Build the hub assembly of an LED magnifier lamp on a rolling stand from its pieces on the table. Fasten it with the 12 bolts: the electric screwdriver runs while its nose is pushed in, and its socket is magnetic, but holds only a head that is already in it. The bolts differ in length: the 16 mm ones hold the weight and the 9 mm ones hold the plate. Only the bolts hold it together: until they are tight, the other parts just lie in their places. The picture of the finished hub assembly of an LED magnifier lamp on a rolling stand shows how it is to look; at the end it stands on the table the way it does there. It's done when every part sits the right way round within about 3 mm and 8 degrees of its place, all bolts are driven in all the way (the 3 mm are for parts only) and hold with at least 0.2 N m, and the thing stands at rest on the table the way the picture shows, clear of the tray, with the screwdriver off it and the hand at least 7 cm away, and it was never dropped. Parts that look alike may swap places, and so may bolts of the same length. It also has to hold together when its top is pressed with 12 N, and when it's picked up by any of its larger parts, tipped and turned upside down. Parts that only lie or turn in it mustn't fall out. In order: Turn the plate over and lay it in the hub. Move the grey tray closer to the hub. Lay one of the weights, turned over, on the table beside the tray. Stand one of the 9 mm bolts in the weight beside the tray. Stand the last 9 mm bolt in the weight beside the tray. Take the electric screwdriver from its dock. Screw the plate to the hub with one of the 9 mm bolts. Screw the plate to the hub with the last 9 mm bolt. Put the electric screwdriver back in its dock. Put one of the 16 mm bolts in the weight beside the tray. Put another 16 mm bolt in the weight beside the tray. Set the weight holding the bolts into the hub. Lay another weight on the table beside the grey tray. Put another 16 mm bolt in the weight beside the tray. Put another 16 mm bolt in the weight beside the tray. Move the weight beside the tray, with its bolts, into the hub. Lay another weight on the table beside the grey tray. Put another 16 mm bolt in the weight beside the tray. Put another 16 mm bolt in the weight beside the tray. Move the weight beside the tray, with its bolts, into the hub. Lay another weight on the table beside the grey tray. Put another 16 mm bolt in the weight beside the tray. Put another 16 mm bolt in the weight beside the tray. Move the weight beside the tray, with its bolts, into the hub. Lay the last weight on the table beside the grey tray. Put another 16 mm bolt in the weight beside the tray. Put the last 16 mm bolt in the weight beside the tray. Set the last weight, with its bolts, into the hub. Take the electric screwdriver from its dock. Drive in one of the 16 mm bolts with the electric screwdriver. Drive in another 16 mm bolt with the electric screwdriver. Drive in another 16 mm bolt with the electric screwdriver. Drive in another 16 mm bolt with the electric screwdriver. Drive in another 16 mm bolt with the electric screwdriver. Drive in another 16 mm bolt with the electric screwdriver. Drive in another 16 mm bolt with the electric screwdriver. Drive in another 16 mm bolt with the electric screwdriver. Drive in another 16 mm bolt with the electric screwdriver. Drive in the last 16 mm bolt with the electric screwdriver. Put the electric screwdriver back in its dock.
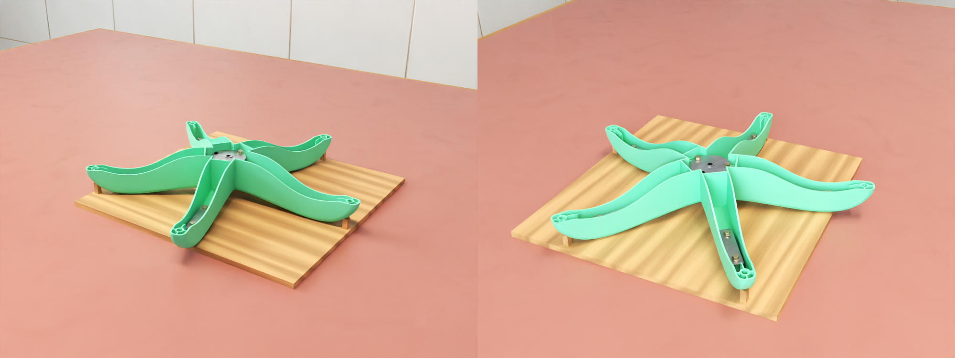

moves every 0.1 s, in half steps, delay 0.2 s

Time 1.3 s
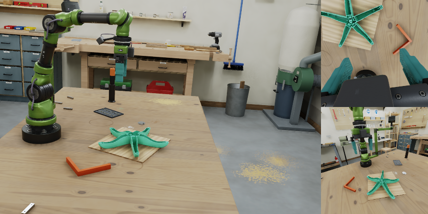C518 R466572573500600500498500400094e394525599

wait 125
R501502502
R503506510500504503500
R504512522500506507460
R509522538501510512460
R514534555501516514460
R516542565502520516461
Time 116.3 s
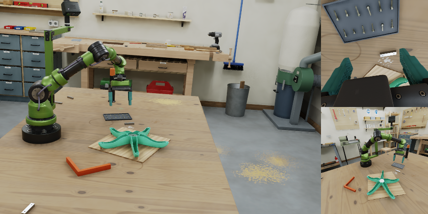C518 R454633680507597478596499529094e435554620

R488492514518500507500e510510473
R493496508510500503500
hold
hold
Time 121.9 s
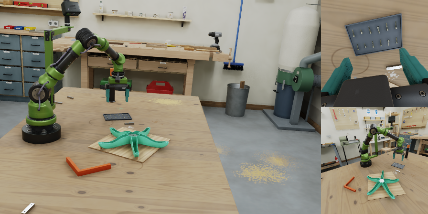C518 R450630686500600500596500529094e422540621

Re469486526
hold
hold
hold
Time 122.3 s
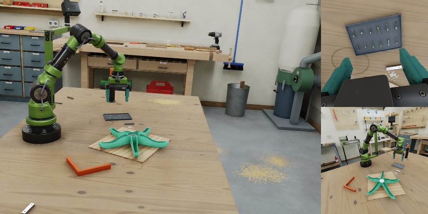C518 R450630686500600500596500529094e414536627

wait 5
R498500501501500502500
R497504502507500502500
R494508505515498504460
R487514510526496508460
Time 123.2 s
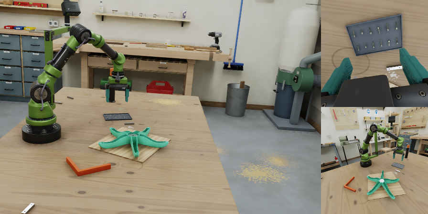C518 R450630686499600501596500529094e414536627

R484520515537492512460
R480524517542492516460
R476526518546492518460
R476526518549492518460
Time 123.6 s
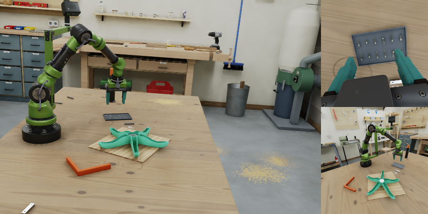C518 R447634688492597523594500534070e416536621

R478526517546492518460
R481528514540494517471
R484530512532496513500
R489530508522496509500
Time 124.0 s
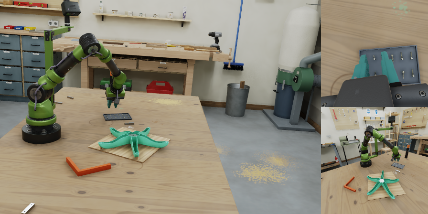C518 R441640692477581553592500539020e428544606

R494526505514496505500
R497520500
R499514498501500502500
hold
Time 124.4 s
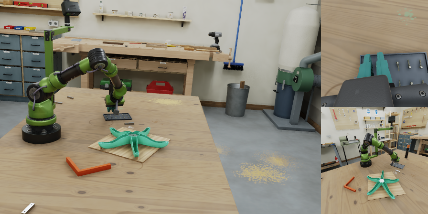C518 R439646694471571564591499542013e439558597

R500502500
hold
hold
hold
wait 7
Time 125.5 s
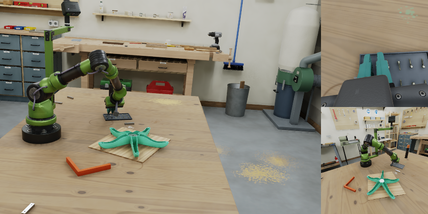C518 R439647694471571564591500542013e440560597

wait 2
R500502500
R500506500
R500510500
R502512499
R502512499
R500512500
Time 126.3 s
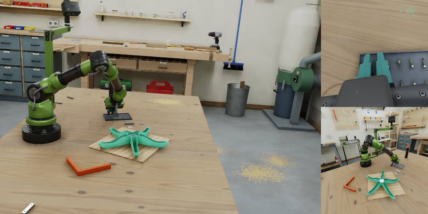C518 R439649694471571564591500542013e440561597

R500510500
R500506500
hold
R500506500
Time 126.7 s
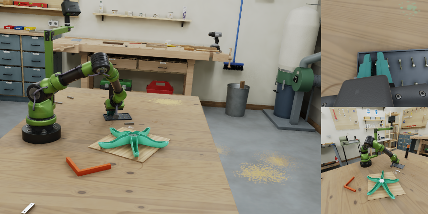C518 R439651694471571564591500542013e441562597

hold
hold
hold
hold
R500504500
R500502500
R500502500499500498488
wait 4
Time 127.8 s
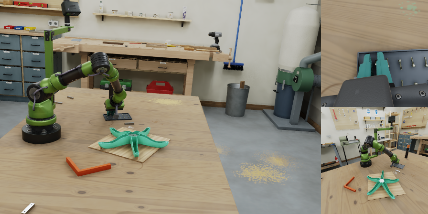C518 R439651694471571564591500542013e441562597

hold
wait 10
R503496500
R503490500
R502480499498500501500
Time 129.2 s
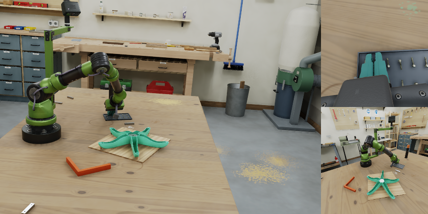C518 R439651694471571564591500542006e441562597

R502470496494502499500
R508468491488502494500
R514470485478502491500
R523476478468502487500
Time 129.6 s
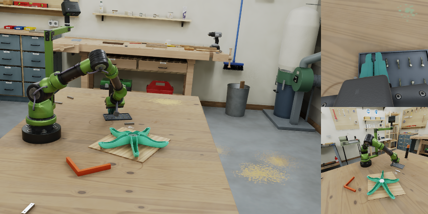C518 R440647693472572563591500541006e439558597

R528482474461504484500
R530488470457506482500
R533492468456504481500
R534496465456504481500
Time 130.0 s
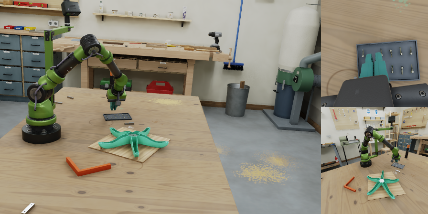C518 R444641689480587545592501539006e428544608

R532500466454504482500
R532504466454504482500
R532506466454506482500
R531510464455506484500
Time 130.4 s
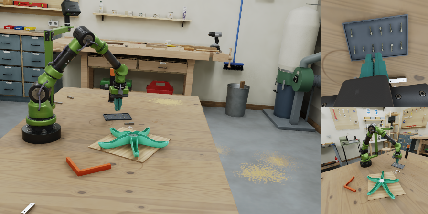C518 R452640681494599514593500536006e419538621

R531512464454504485500
R529518468456504485500
R525522474462504486500
R519524478470502490500
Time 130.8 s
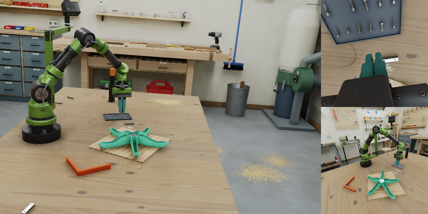C518 R459642673507597479595500532006e417541634

R512526486481502494500
R505522494490502497500
R502516499
hold
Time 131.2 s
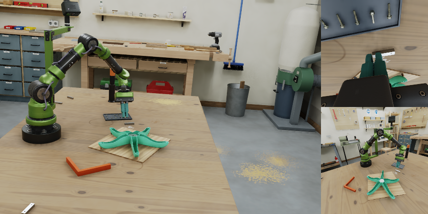C518 R463647669513589457596500529006e419548643

hold
R500500500
hold
hold
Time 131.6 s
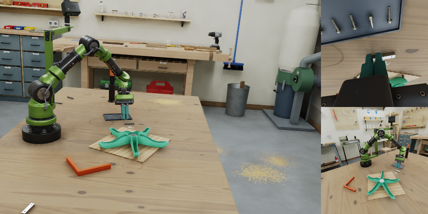C518 R464649668514588455596500529006e420550644

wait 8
R501502494
R503506488
R504508485
R503510488
R502510493
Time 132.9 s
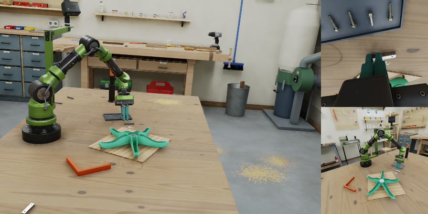C518 R464650667514589456596500529006e420550644

R500510497
R502508499
hold
hold
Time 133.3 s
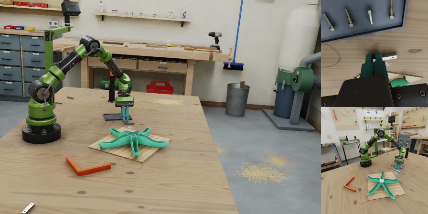C518 R464651665514588455596500529006e421550644

hold
hold
hold
hold
hold
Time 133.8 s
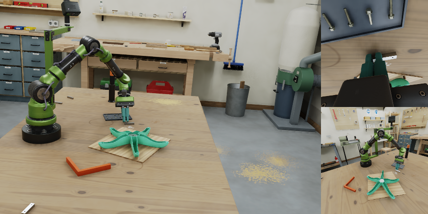C518 R464651665514588455596500529006e421550644

R499504498
R499500498
R499498498
hold
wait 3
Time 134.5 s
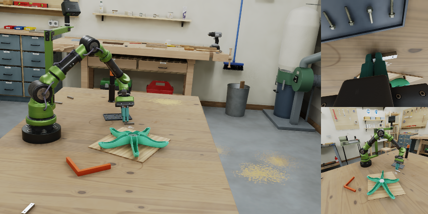C518 R464651665514589456596500529006e421550643

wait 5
R501502502
R501506502
R500506500
R500508500
hold
hold
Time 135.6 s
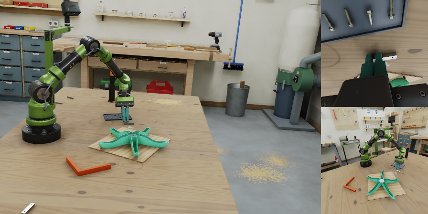C518 R464651665514588455596500529006e421550644

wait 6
R500506500
R502506499
R504506499
R503506500
R502506503
hold
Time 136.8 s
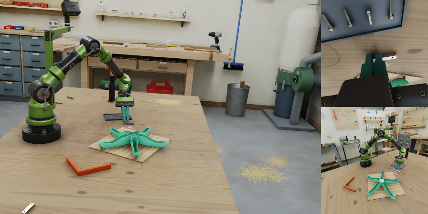C518 R465651665513588455596500529006e421550644

R500506503
hold
R497506502
R496506501
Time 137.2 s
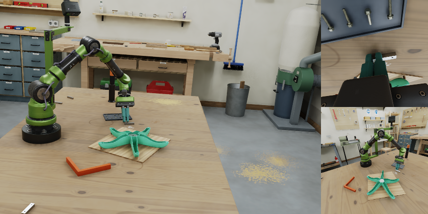C518 R465651665514588455596500529006e421551644

hold
R496506498
hold
R496504495
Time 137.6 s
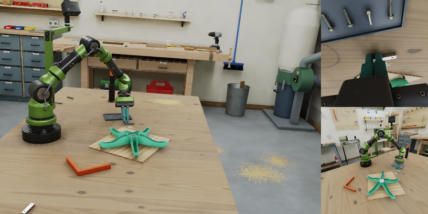C518 R465651665514588455596499529006e421550644

hold
R500504497
hold
R504500499
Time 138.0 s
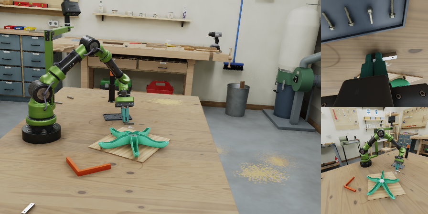C518 R464651665514589456596500529006e421550643

R503500500
hold
R498500504
R497502502
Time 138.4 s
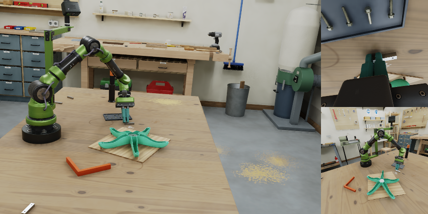C518 R465652665514589456596500529006e421550643

hold
R500502500
hold
hold
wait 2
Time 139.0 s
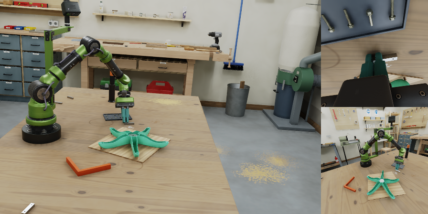C518 R464652665514588455596500529006e421550644

hold
hold
R500500500500500500514
R500500500500500500506
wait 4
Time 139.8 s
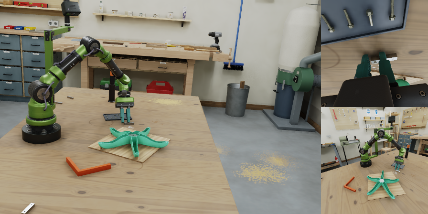C518 R464652665513588455596500529020e421551644

hold
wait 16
R500494500
R500486500
R498476501503498500500
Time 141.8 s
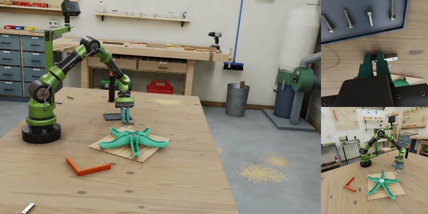C518 R464652665513588455596500529012e421550644

R495470504508498501500
R490472510516498505500
R484478515527498510500
R476486521537498512500
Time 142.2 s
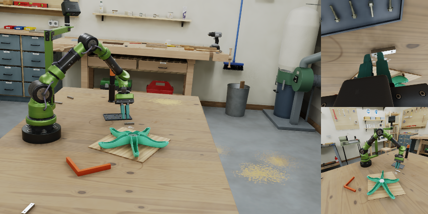C518 R464647666513591460595499530012e419547641

R474492525544498515500
R472496526546496515500
R469496526548496517500
R469496526546496518500
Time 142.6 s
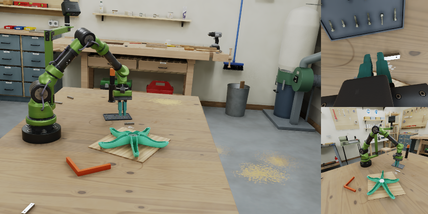C518 R457644671503600492595500532012e418539627

R472496526546496518500
R472496526548496517500
R471496524548496517500
R470496523546496518500
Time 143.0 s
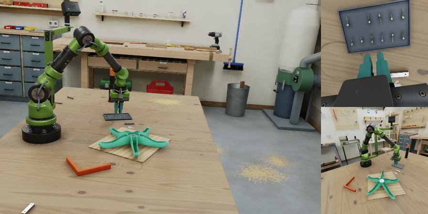C518 R452643677491597523594500535012e420538616

R471498522544498519500
R476502521539498516500
R480506517532498513500
R484514512523498510500
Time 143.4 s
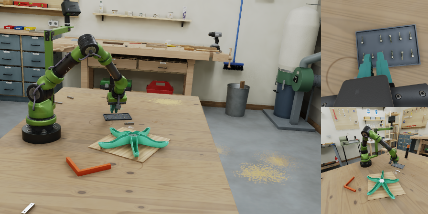C518 R445643682479581554593500537012e428545599

R492520506514498505500
R497520502
R498514501501500502500
hold
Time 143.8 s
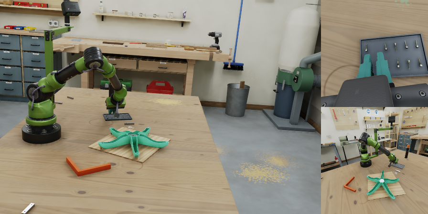C518 R443646684473571565592499538012e436556589

R502502499
hold
hold
hold
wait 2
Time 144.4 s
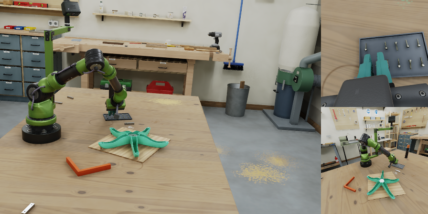C518 R443647684473571565592500538012e437558589

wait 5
R500502500
R502506499
R502510499
R502514499
R502514499
R500512500
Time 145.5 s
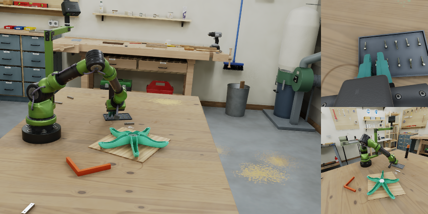C518 R443649684473571565592500538012e438559589

R500508500
R500506500
hold
hold
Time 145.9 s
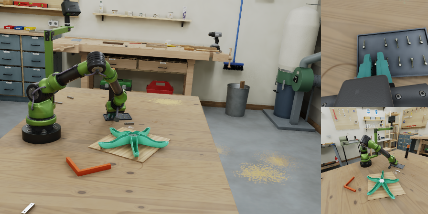C518 R443651684473571565592500538013e438561589

hold
hold
hold
hold
hold
R500502500
R500500500500500500488
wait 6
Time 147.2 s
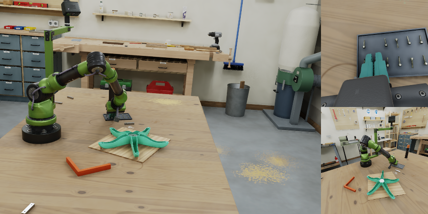C518 R443651684473571565592500538006e439561589

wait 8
R500498500
R500494500
R502484499499500498500
R503474498496500498500
R508468497492500496500
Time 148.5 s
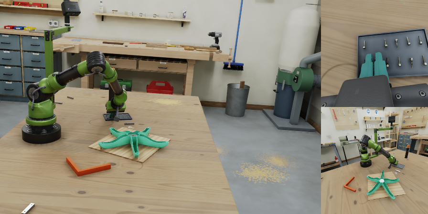C518 R443650684473571565592500538006e438560589

R516468495482502493500
R524474492473502490500
R529480488465502486500
R535486486458504484500
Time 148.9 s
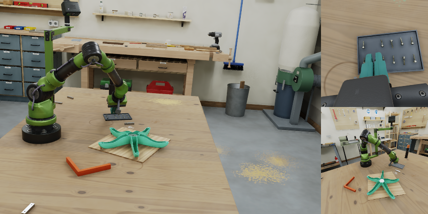C518 R446643683477578558593500538006e433552593

R536490485455504484500
R538494484455504484500
R540498483454504482500
R540502483454504482500
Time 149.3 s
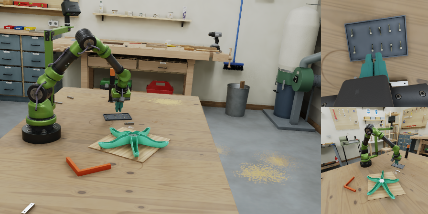C518 R453640679488594531594501535006e423540610

R540504483455504484500
R538508484455502484500
R538512484455502484500
R537516482455504484500
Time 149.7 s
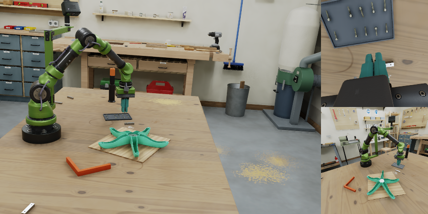C518 R462640675501600497595500532006e420540625

R534520485458504487500
R529524488464502489500
R518526491477500492500
R511524494486500495500
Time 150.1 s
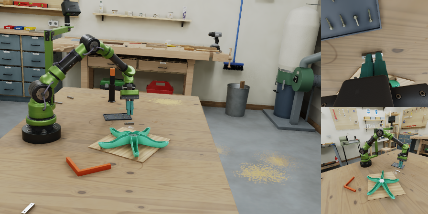C518 R470644672511593464596500529006e422548640

R506518498
R500512500
hold
hold
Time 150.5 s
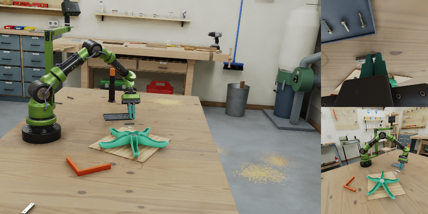C518 R472649671514589456596500529006e423555646

hold
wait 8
R502502496
R503504490
R503506488
